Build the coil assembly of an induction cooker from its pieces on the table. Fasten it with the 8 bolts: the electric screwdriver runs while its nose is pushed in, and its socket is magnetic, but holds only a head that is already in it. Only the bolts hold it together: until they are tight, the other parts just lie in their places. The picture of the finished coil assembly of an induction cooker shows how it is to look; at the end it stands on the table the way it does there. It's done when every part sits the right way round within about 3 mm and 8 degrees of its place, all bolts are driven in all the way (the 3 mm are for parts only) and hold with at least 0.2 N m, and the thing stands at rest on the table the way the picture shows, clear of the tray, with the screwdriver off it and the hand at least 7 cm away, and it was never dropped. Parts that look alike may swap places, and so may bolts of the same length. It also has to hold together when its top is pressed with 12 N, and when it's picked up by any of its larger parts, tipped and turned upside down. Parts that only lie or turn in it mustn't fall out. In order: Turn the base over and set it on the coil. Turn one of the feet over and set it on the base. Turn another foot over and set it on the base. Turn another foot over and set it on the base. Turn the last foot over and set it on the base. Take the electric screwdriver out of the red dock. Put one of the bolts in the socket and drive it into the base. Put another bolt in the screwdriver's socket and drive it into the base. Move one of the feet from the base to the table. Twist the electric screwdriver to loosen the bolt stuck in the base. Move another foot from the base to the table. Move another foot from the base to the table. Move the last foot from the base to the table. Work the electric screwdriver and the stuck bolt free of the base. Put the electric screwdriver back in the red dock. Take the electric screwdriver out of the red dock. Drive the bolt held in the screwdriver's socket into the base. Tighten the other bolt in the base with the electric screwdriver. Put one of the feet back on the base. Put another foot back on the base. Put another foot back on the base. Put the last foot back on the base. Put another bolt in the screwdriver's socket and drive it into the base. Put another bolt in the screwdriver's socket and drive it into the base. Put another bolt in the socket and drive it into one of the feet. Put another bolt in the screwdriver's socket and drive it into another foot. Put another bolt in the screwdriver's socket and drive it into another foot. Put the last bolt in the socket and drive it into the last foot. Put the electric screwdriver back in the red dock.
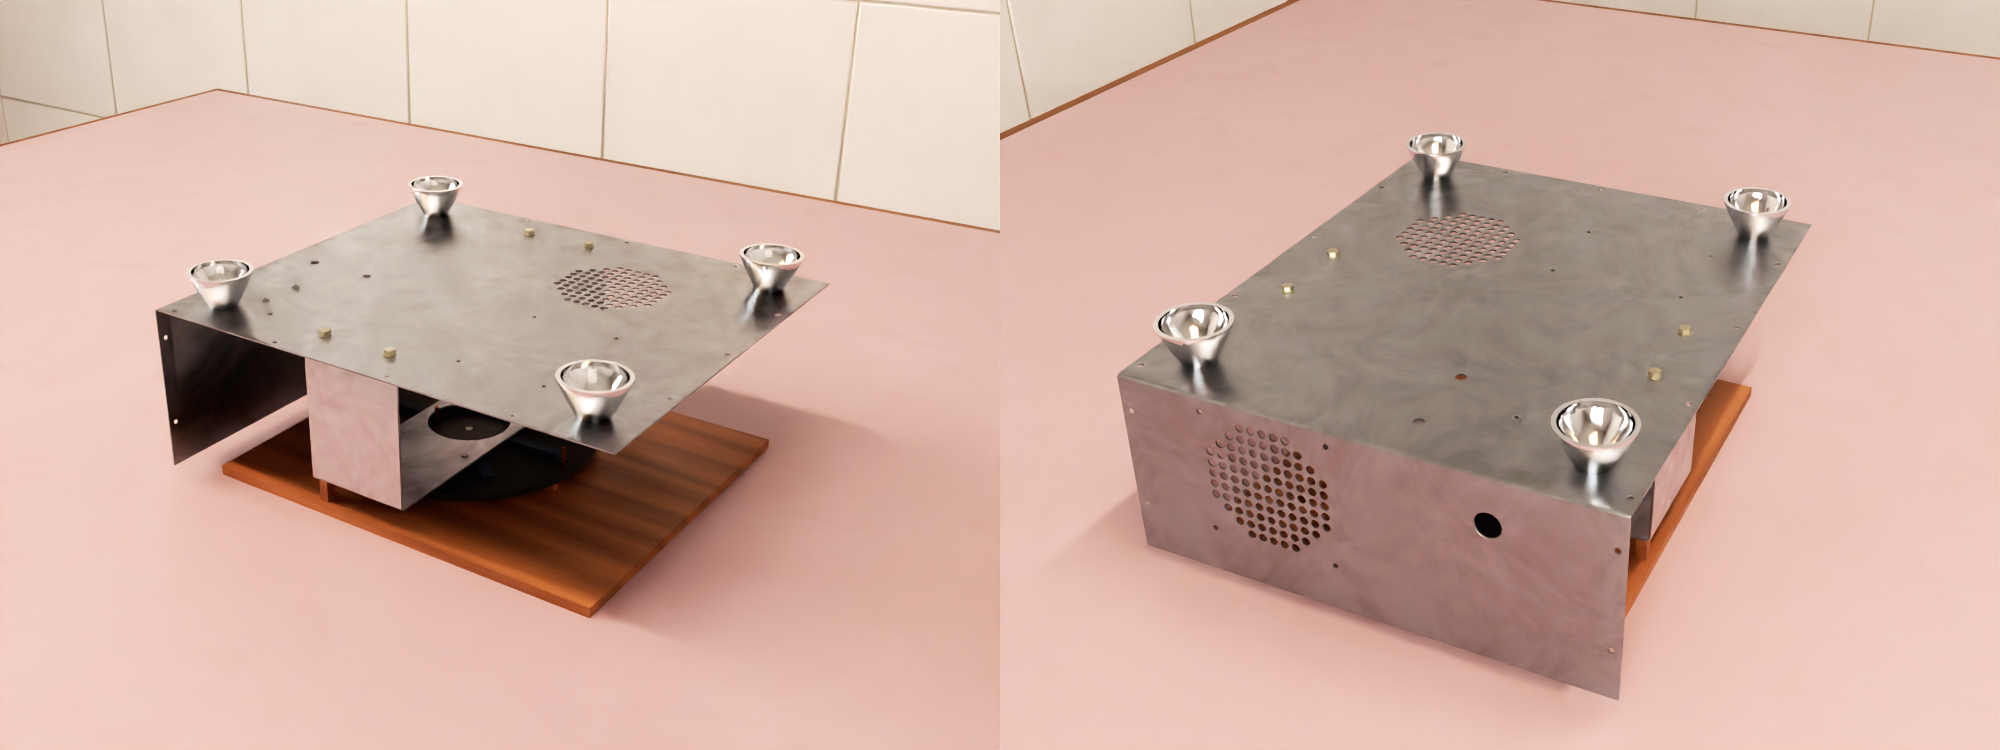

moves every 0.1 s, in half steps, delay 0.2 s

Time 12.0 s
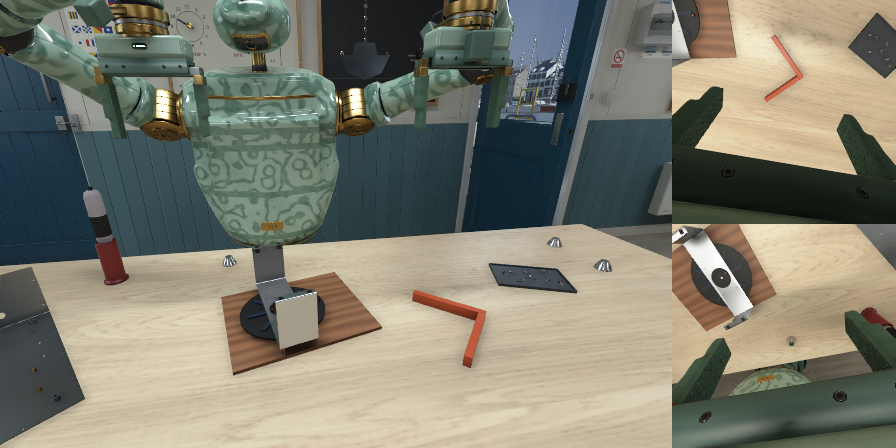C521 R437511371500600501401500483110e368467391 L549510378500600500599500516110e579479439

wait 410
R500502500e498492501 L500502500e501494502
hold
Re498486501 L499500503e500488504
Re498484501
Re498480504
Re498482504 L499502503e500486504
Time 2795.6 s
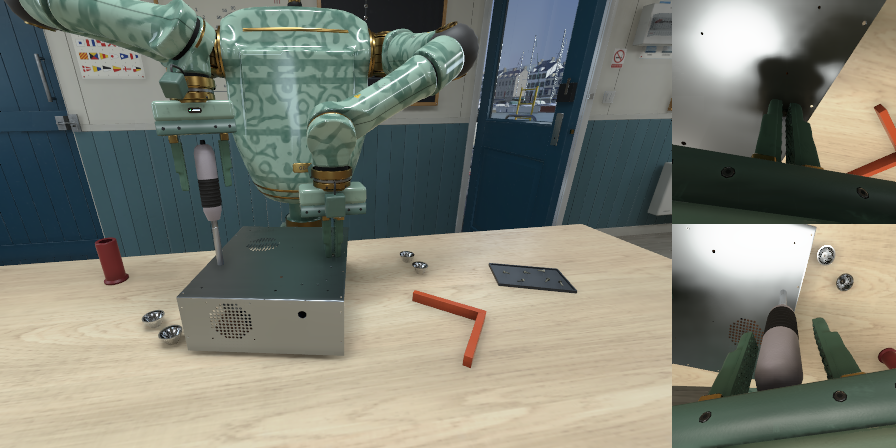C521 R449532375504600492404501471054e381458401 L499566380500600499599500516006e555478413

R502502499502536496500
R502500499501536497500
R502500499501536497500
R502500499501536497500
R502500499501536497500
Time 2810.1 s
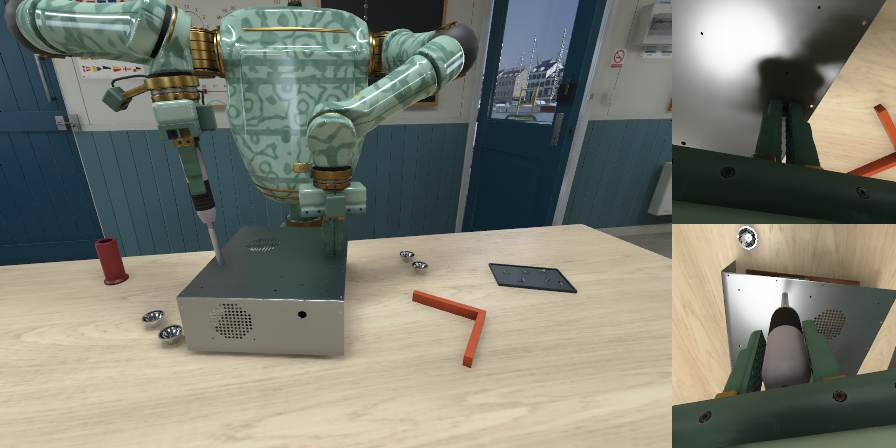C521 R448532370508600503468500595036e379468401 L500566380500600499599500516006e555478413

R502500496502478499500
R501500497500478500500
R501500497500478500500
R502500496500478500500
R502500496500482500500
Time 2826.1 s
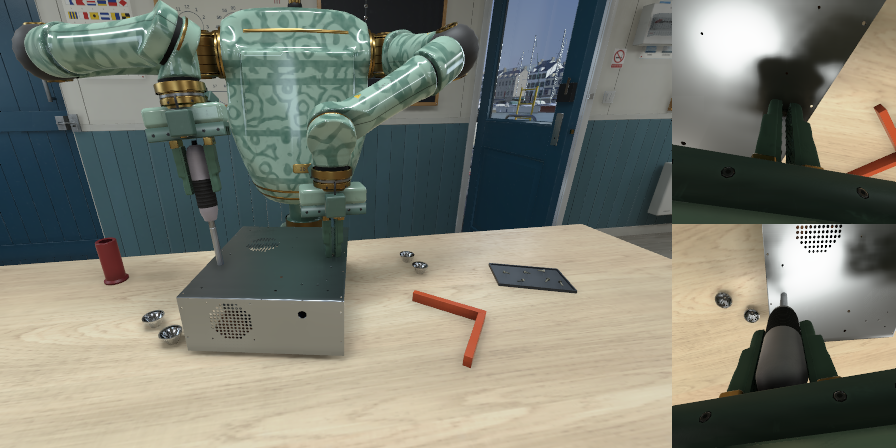C521 R448533373509599495598492516031e376478403 L500566380500600500599500516006e555479413

hold
hold
hold
hold
hold
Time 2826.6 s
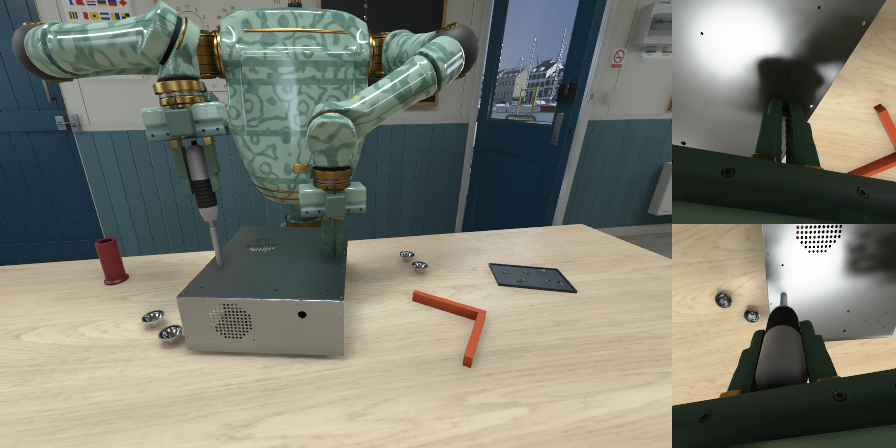C521 R448533373509599495598492516031e376478403 L500566380500600499599500516006e555479413

hold
hold
hold
hold
R502502499
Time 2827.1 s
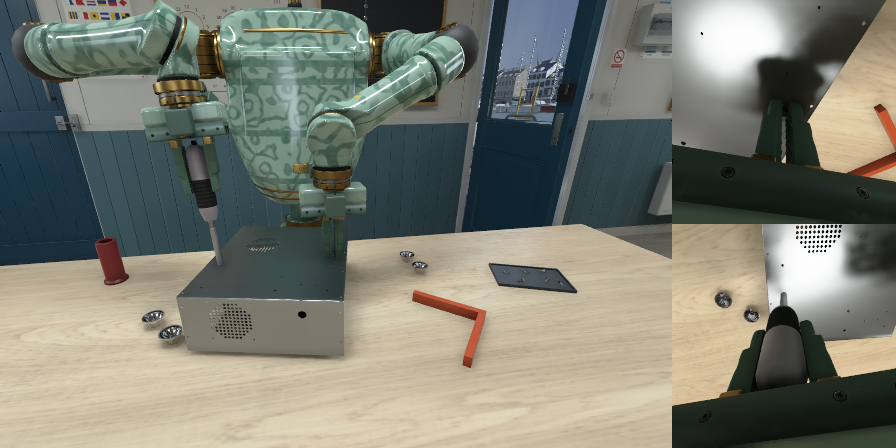C521 R448533373509599494598492516031e376478403 L500566380500600499599500516006e555479413

hold
hold
hold
hold
hold
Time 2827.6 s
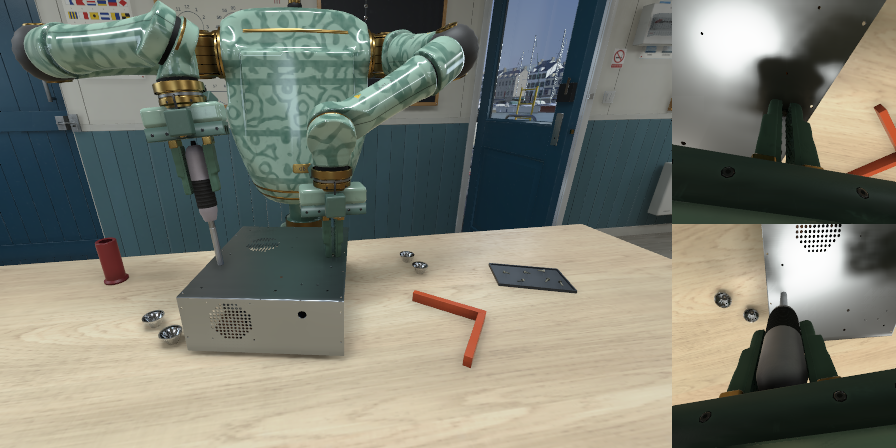C521 R448533372509600496598492516031e376478403 L499566380500600500599500516006e556479413

R500502500
hold
hold
hold
hold
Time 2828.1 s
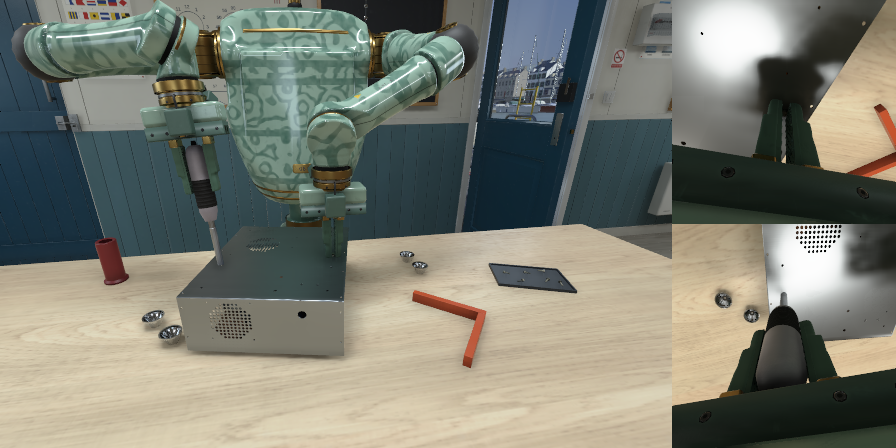C521 R448533373509600495598492516031e376478403 L499566380500600499599500516006e556479413

hold
hold
hold
hold
hold
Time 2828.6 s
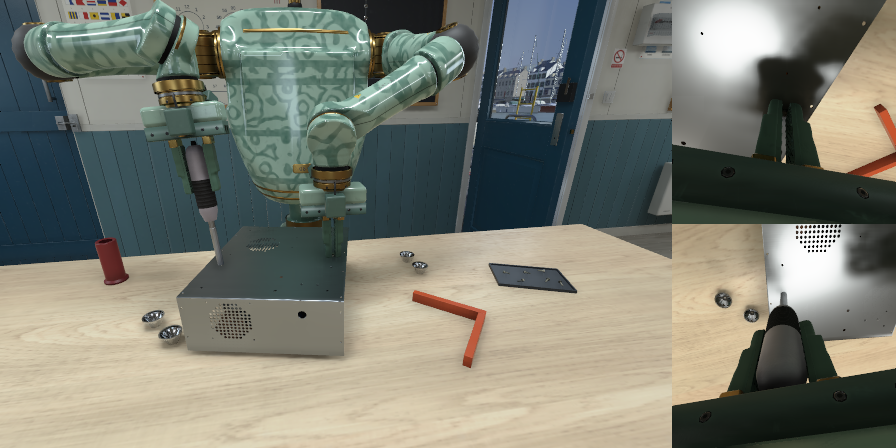C521 R448533373509599494598492516031e376478403 L499566380500600499599500516006e556479413

hold
hold
hold
hold
hold
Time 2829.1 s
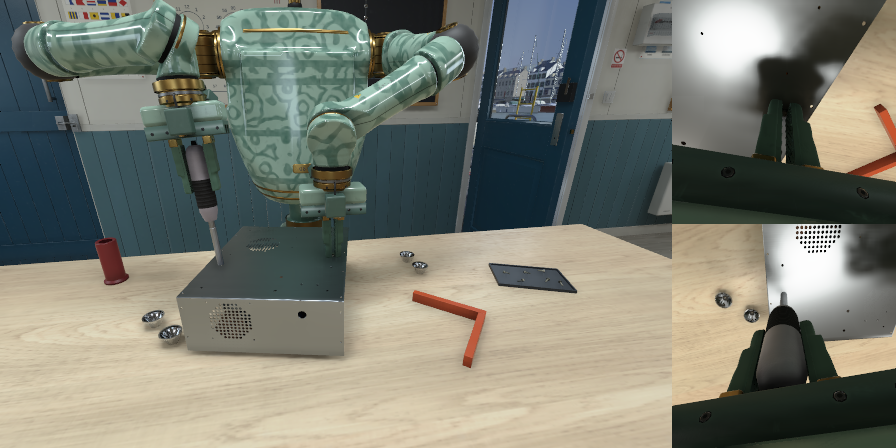C521 R448533373509599495598492516031e376478403 L499566380500600499599500516006e556479413

hold
hold
hold
hold
hold
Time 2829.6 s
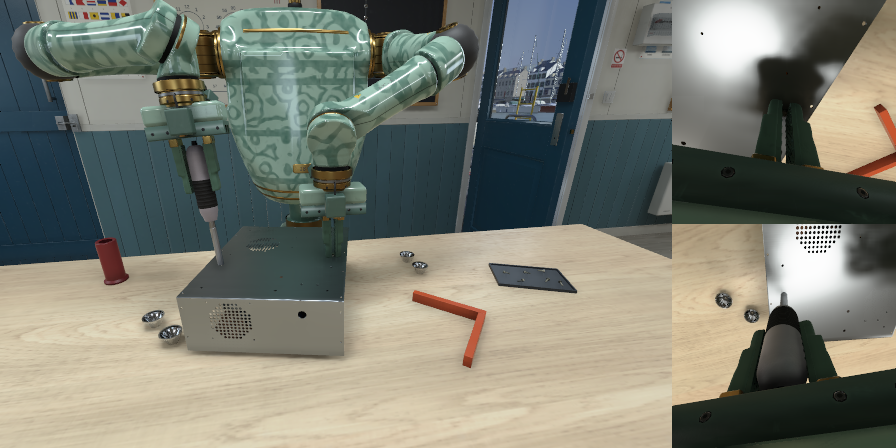C521 R448532373509599495598492516031e376478403 L499566380500600499599500516006e555479413

hold
hold
hold
hold
R502506499
